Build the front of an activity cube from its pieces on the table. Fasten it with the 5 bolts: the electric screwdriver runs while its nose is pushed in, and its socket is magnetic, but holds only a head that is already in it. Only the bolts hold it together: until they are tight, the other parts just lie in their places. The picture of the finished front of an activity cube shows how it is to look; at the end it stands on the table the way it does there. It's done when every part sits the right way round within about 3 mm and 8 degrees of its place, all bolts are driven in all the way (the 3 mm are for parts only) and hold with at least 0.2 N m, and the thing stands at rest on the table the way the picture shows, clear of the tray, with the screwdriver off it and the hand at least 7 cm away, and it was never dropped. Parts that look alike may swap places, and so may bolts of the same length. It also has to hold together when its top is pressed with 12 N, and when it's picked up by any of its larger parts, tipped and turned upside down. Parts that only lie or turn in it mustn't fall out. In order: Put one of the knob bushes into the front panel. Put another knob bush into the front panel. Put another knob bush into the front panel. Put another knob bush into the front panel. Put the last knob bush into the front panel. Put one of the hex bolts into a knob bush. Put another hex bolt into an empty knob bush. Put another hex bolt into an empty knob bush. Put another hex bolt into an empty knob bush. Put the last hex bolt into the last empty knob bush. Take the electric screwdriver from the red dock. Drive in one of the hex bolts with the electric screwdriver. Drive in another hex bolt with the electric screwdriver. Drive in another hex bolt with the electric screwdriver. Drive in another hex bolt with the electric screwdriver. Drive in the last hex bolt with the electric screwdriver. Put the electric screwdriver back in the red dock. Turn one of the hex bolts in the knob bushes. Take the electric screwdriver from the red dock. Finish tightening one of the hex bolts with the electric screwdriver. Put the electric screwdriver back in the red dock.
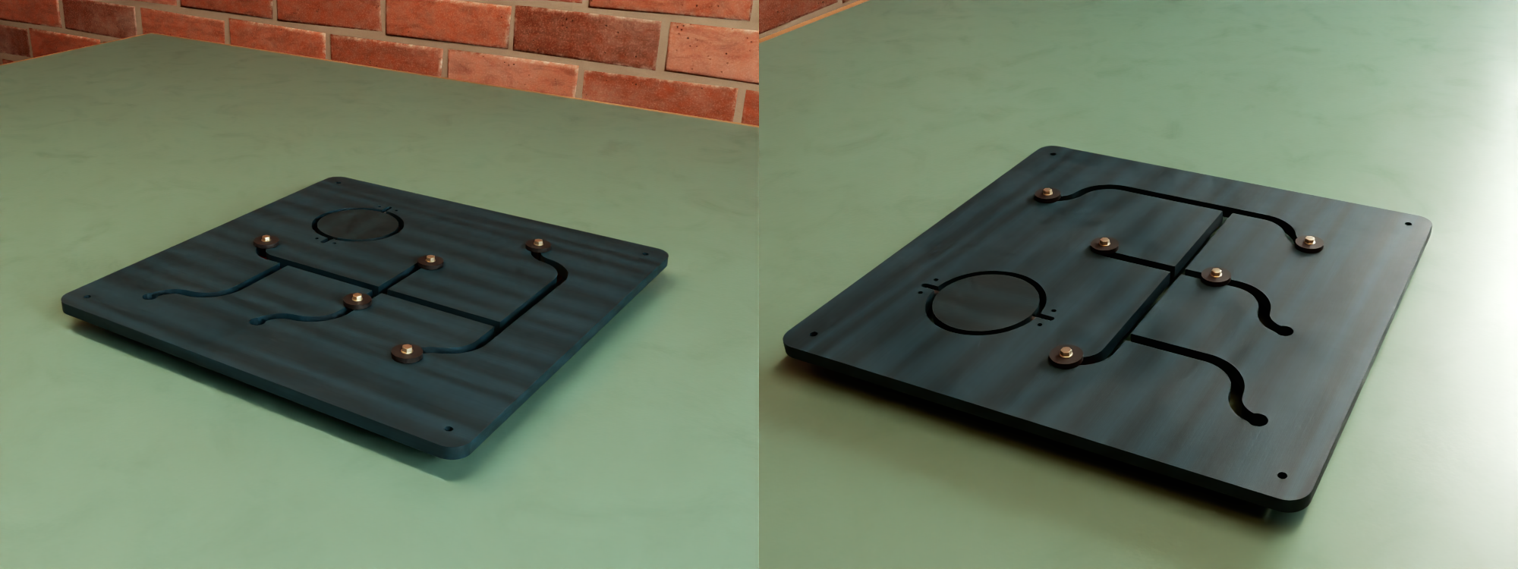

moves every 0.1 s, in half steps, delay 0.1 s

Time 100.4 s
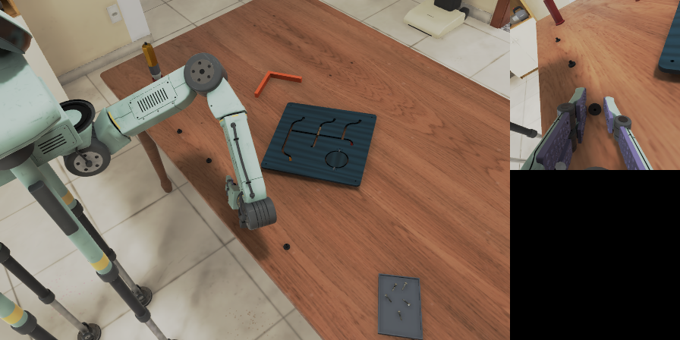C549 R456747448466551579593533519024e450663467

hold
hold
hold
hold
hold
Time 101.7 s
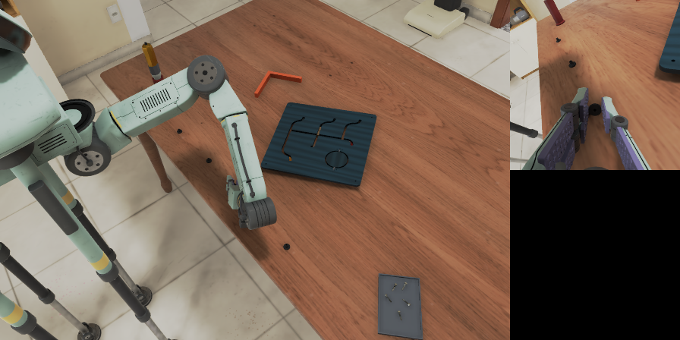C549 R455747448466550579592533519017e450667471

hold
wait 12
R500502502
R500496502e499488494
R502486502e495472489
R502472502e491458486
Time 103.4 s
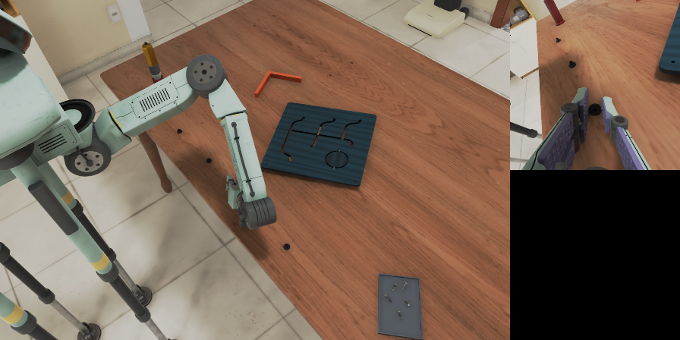C549 R456746448466551579593533519017e449664470

R506460507498500498500
R520446524489500496500
R537440547482498492500e451440554
R552456566475498489500
R561480576470500486500e441480585
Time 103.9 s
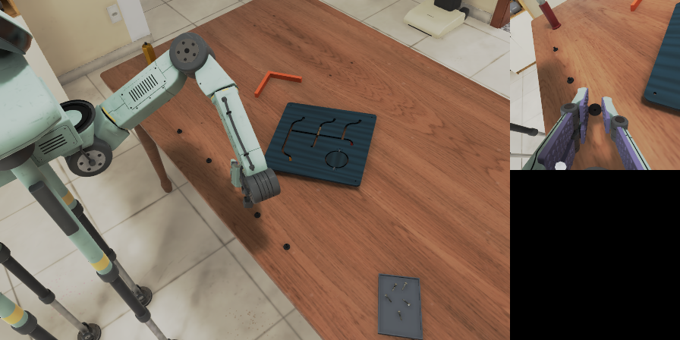C549 R463733457469562572594530515017e440651479

R568494583466502485500
R569498585466500485500
R566500581466500485500
R563500580468502485500
R564500582465502483500
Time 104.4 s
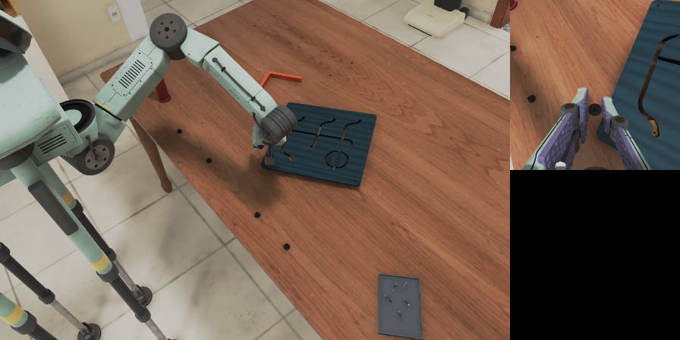C549 R479732477477583551597522508017e427652496

R563502580465500483500
R565504579468500485500
R567504579468500485500
R567504579465500483500e484542528
R565504578465500483500
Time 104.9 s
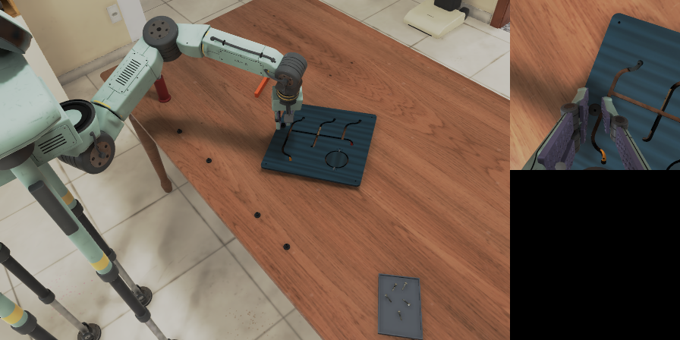C549 R496732498489597523599511503017e418661510

R564510576468500485500
R558522567472500486500
R541536544481500490500
R524540523490500494500e510528500
R512526506
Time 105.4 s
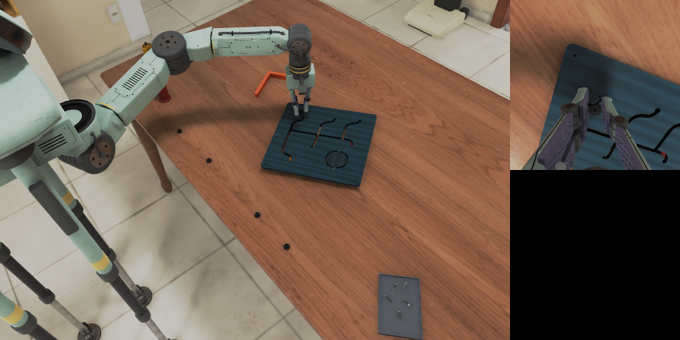C549 R510738515499600498600501502017e419674512

hold
hold
hold
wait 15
R500502500
R500504500
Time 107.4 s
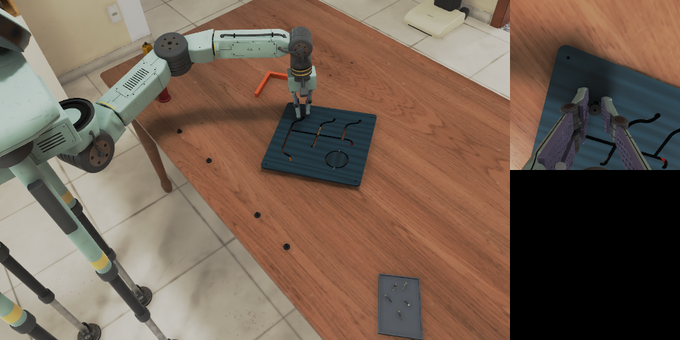C549 R510740515500600498600500502017e420675512

R500506502498500500500
R502506502
R502506500498500500500
R502504500498500500500
R500504500
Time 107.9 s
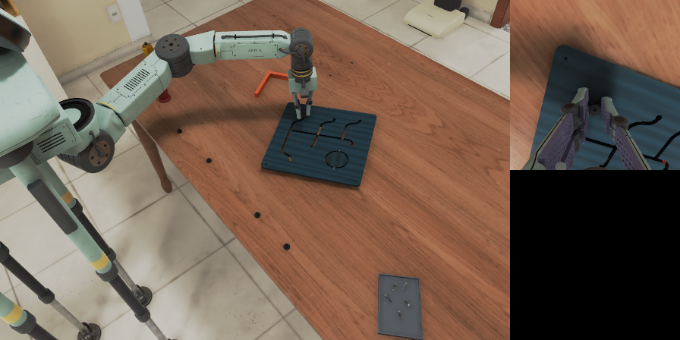C549 R511741515500600496600500502017e421677512

R500504500
hold
R500504502
hold
R500504500
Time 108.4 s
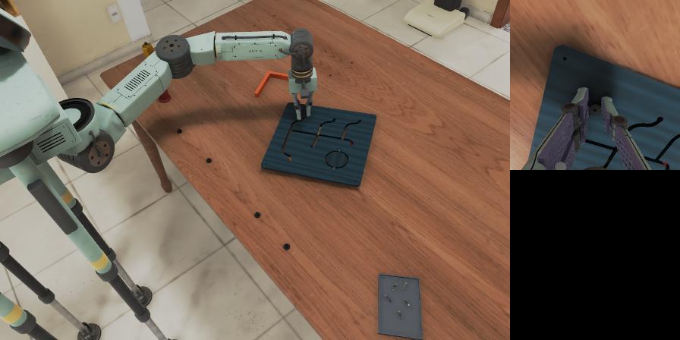C549 R511742515500600496600500502017e421677512

R500504500
R500506500
hold
R500504500
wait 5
Re504632501
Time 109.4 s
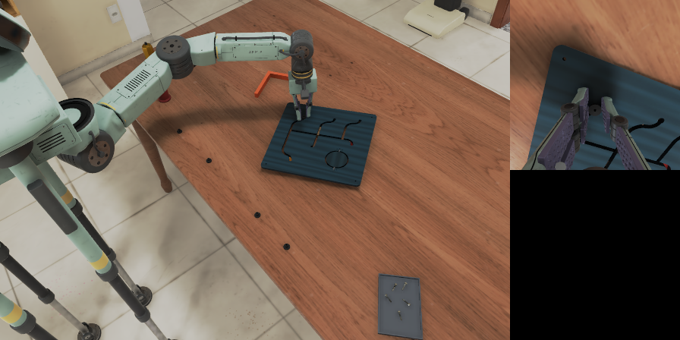C549 R511743515500600496600501502017e421678512

hold
hold
hold
hold
hold
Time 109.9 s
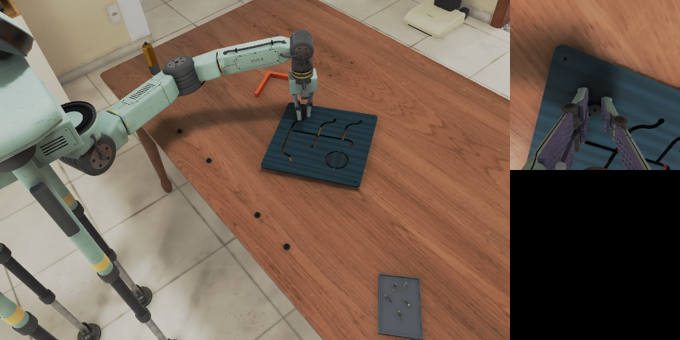C549 R511743515500600496600500502017e422694512

hold
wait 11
R496506501500500500515
R496506501500500500509
hold
hold
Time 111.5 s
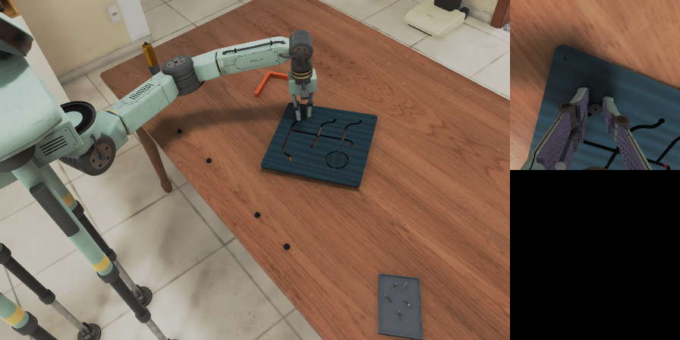C549 R511743515500600497600500502025e421694513

hold
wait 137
R500502502
R500496502
R500488498
R495478489
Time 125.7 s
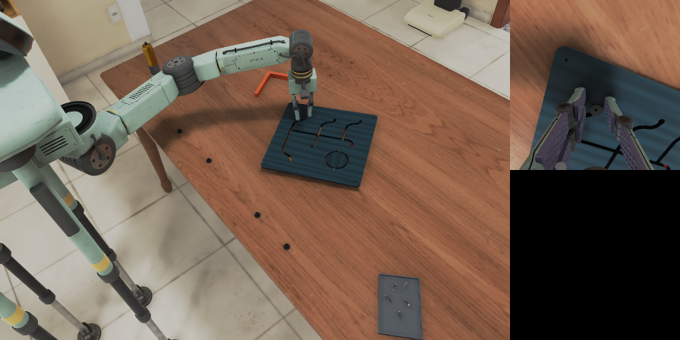C549 R511742516500600496600500502026e421694512

R490474474502500502503
R478480448504498501503
R468486421506496501503e477500516
R464494412508494500495
R461498408508494500500e484484512
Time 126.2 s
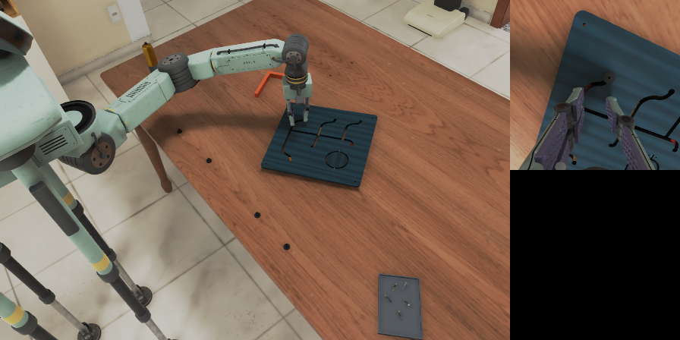C549 R505737502500600501600500504029e418693515

R460504405507496503500e489476507
R457502403507496503500
R461498402507494503500e511480493
R463502402509494502500e516462488
R464500404509496502500
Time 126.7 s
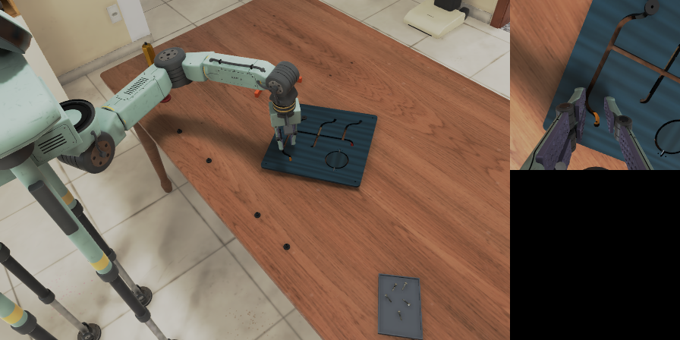C549 R495737477499600509600500509025e416689516

R462502404507496503500e528482479
R466500403506494501500e533472474
R464504404507494503500e537456465
R464504404507496503500
R464498406507496503500e545476455
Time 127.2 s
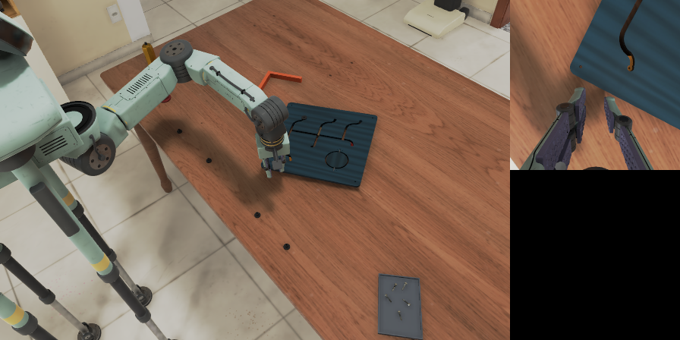C549 R485738452498599517599500514025e424679509

R462498404507494503500e547456446
R462502406509494502500e546452440
R464506412508496500500
R465512420506496501500e540476440
R476520442e521436440
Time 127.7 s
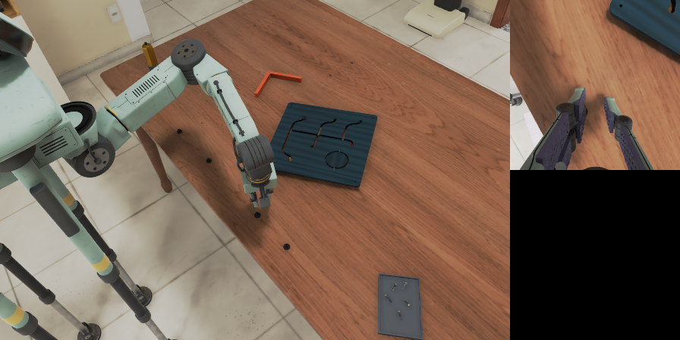C549 R474739425496597525598499518025e439669491

R487524468502498502500e506416445
R495514489e499446469
R500504498
hold
hold
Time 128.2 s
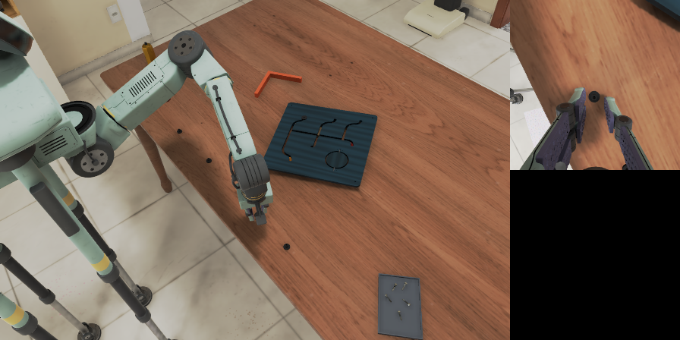C549 R472743421495596526598500519025e440658484

hold
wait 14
R500500500500500500490
R500508498
R499518496
R499524496
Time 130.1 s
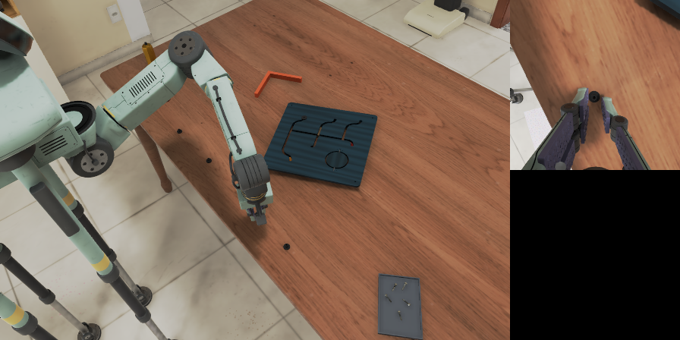C549 R472744421495597526598500519015e440659484

R500522498
R500516498
R500506500500500500485
hold
hold
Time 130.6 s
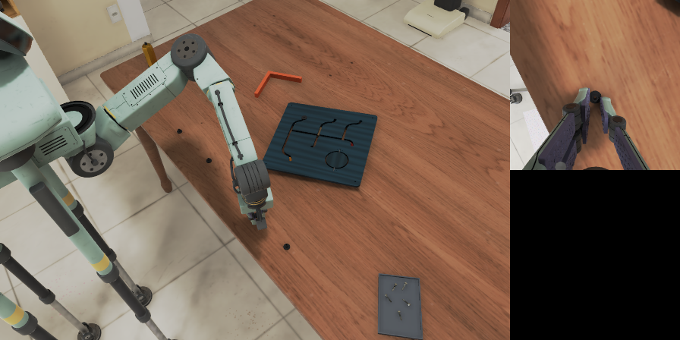C549 R472747420495597526598500519009e441660483

hold
hold
hold
hold
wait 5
Re493458479
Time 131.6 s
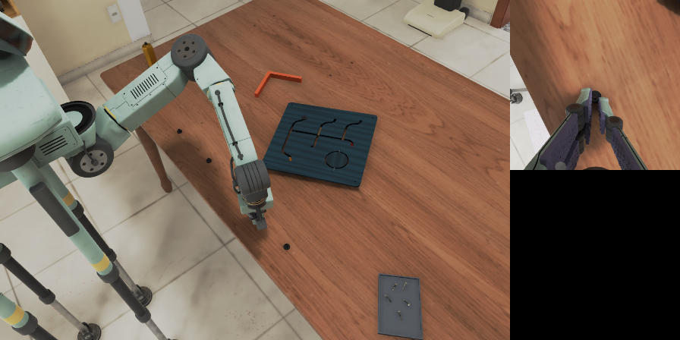C549 R472747420495597526598500519008e441660483

hold
hold
hold
hold
hold
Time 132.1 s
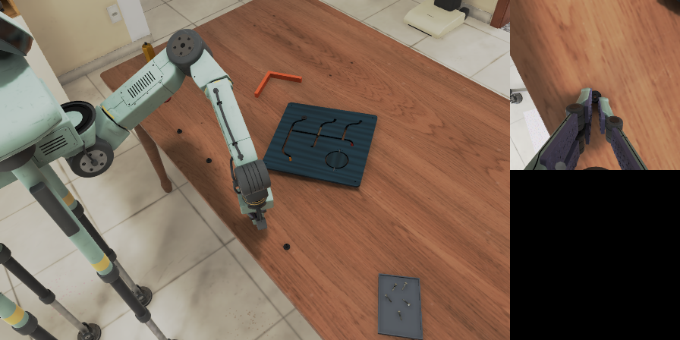C549 R472747420495597526598500519008e440655481

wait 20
R500496500
R502488500e498508509
R502480502490496502500e491524533
R501476506477490507500
R502480510461486509500
R503488512447480512500
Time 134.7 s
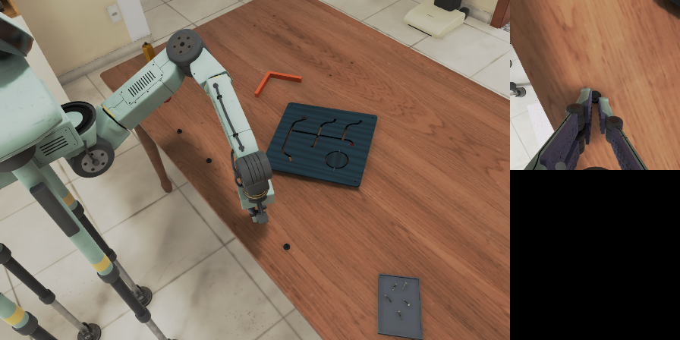C549 R473743421491599514597505523008e435660492

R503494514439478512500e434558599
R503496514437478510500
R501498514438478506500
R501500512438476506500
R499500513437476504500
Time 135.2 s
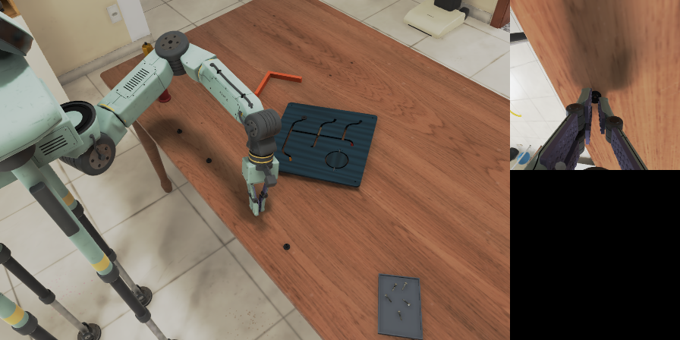C549 R473741424485592464591527532008e421675512

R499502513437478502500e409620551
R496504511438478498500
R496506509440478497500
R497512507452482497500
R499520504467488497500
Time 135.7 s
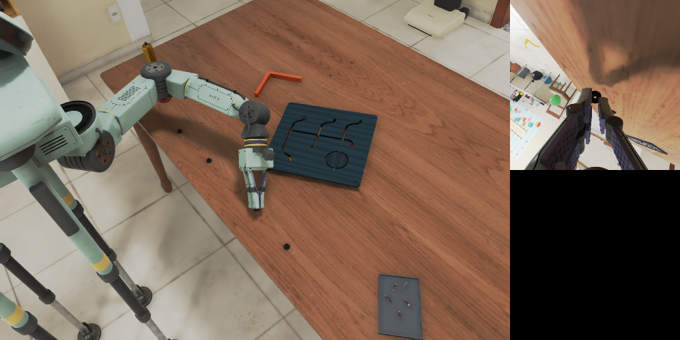C549 R472742427497557418584546529008e396708524

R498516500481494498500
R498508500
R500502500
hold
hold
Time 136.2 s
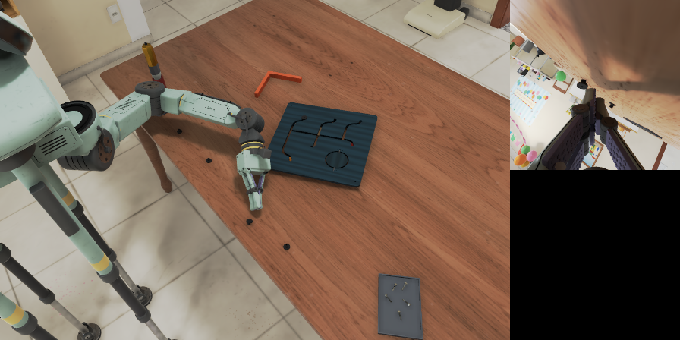C549 R472745428503543410583549526000e389721522

R500500500500500500524
R498496502
R499492506
R500486510
R500482510
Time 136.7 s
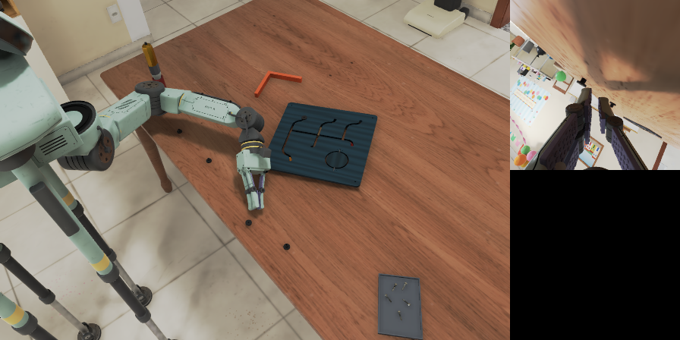C549 R472744428503543410583549526013e388720522

R499478506
R498474502
R498480500
R500492500
hold
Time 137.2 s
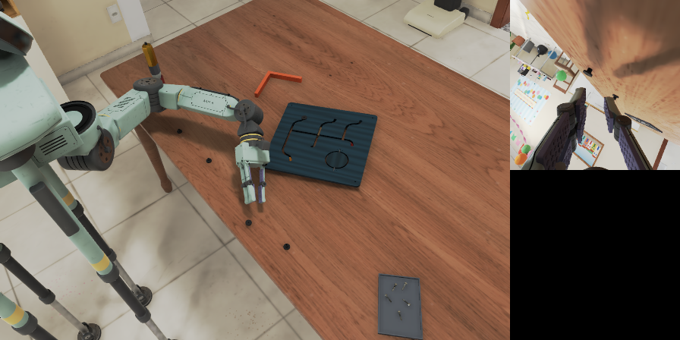C549 R472739430503543410583549526024e388718523

hold
hold
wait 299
R500500498506502501506
R497500495515506501500
R494500493525510501500
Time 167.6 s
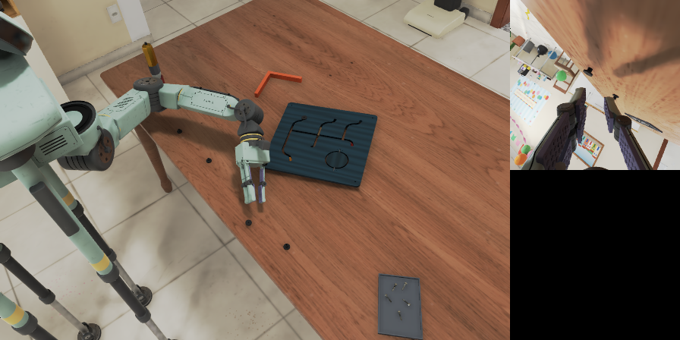C549 R472739430503544410583549527026e389717523

R494502491529512500500e540428505
R494502491531512499500
R496502491533512499500
R496502491532512497500
R495502489530512497500
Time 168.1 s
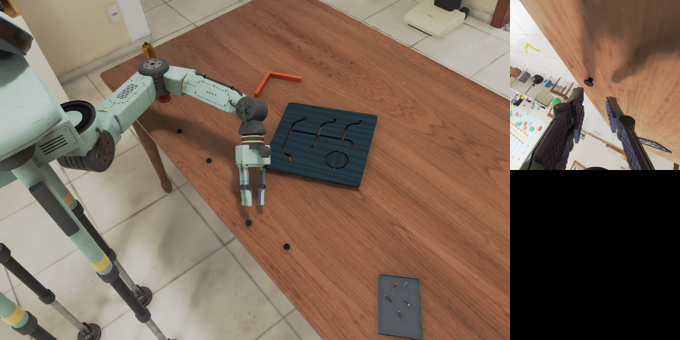C549 R471739427494568427587540530030e401696524

R493502487532512497500
R493502487532512495500
R495504489532512495500
R495504489532512495500
R495504487531512493500
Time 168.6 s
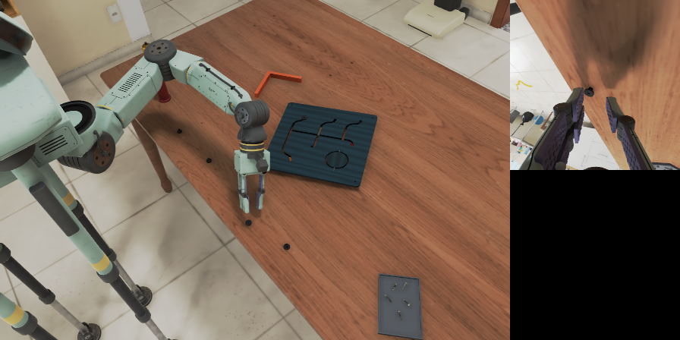C549 R469740424490586451591528530030e413680518

R493504487531512493500
R493504487529512493500
R493504487529512491500
R493504487530512489500e534442453
R493502487530512489500
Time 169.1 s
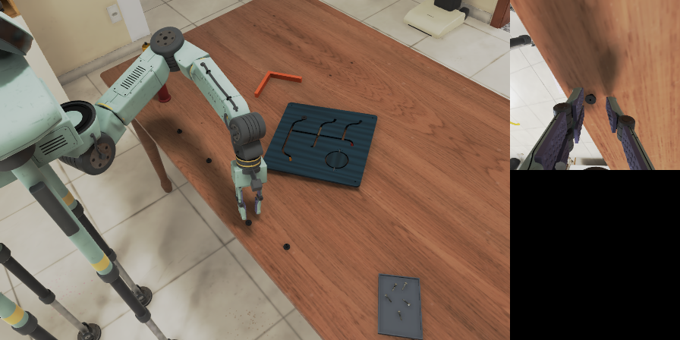C549 R467741421492596475596515525030e421669510

R493502487528512489500
R493504487526510490500
R494504491519508494500e525486468
R497500495510504498500
R500500500
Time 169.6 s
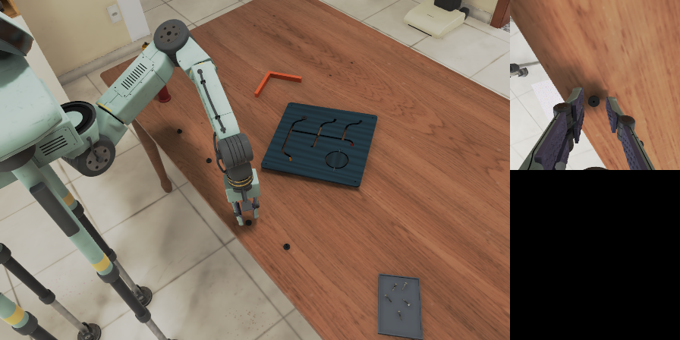C549 R466742418500600499598501518030e429658498

hold
hold
hold
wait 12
R500506500
R498516498
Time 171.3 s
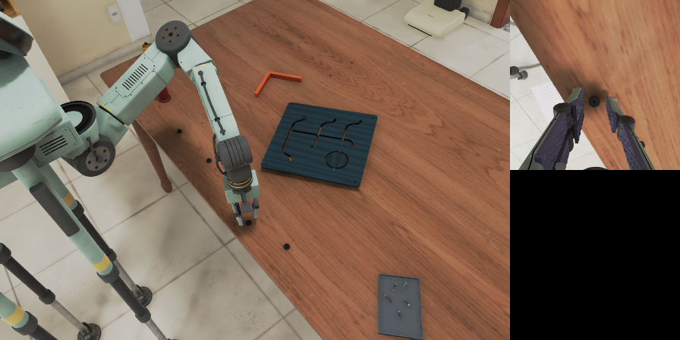C549 R466742418500600500598500517030e430658497

R498522498
R500522500
R500516500
R500506500500500500470
hold
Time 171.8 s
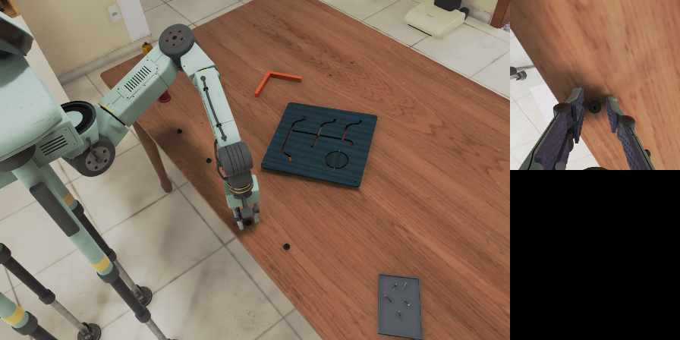C549 R465747417500600500598500517030e431660497

hold
hold
hold
hold
hold
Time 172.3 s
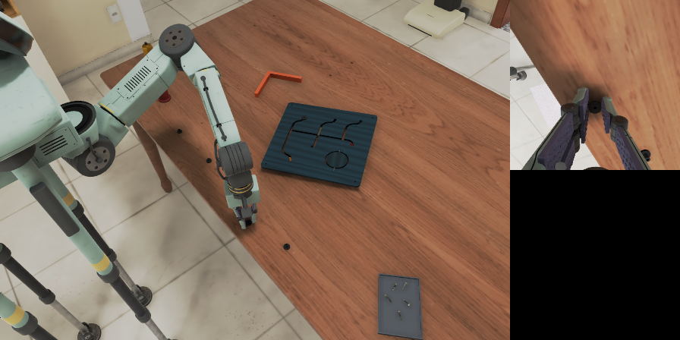C549 R465747417499600500598500517017e431661497

hold
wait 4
Re500518508
hold
hold
R500500500
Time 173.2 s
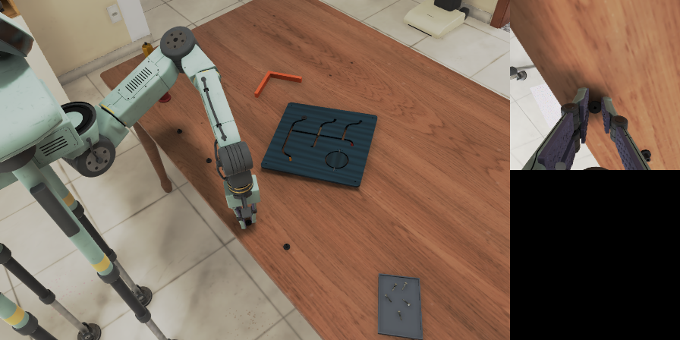C549 R465747417499600500598501517017e431663498

hold
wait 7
R500498500
R500492500
R500482502
R503470503
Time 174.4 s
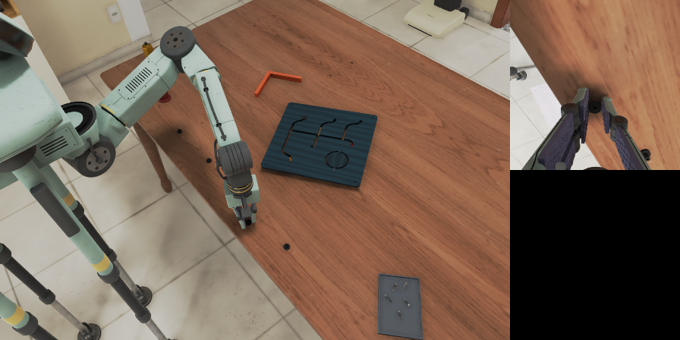C549 R465746417500600500598500517017e431663498

R507460513
R520450532
R531452554e465482526
R544466574
R550486583
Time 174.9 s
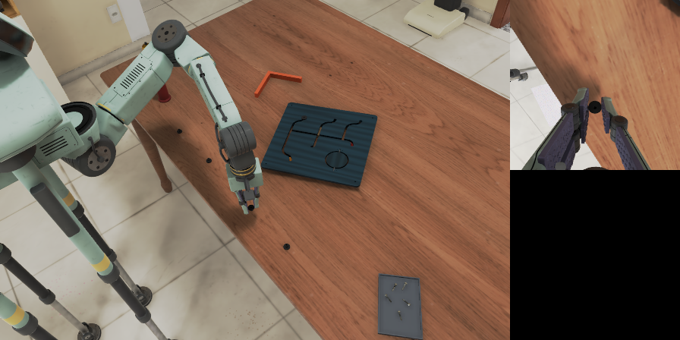C549 R469735424500600500598500517017e425659502

R552496585
R554500586e476510522
R554500584
R556500584
R554500582e492510512
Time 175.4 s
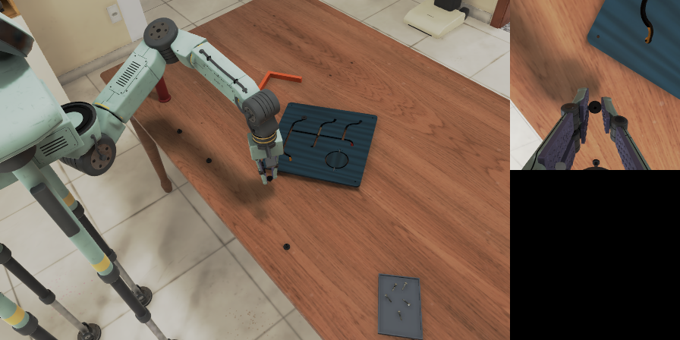C549 R483733447499600500598501517017e419662509

R551506579
R548516577
R539528565
R524536542
R510532518
